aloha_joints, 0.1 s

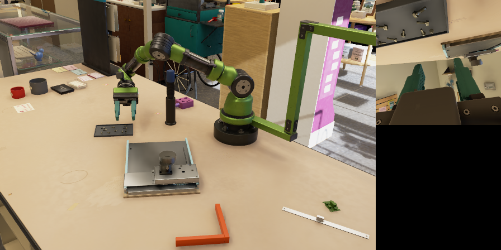R joints 33 61 -49 89 24 140 -30, 313 -286 72, 51 68 -53, -80 60 0, 50. Camera 991 820 658, -60 -67 -44, -75 66 2
[0.571, 1.070, -0.862, 1.556, 0.420, 2.439, -0.526, 0.53]

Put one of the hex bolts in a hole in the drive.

[0.576, 1.084, -0.859, 1.553, 0.434, 2.433, -0.532, 0.53]
